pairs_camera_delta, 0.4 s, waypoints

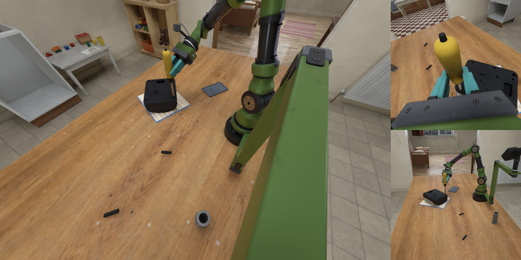R -109 -258 574, -64 76 11, -65 -61 45, 33. Camera 537, 0 -59 -81

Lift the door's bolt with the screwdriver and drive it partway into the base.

position x=+0 y=+3 z=+6 rotation rx=-0.1 ry=+0.0 rz=+0.0 grip=-33
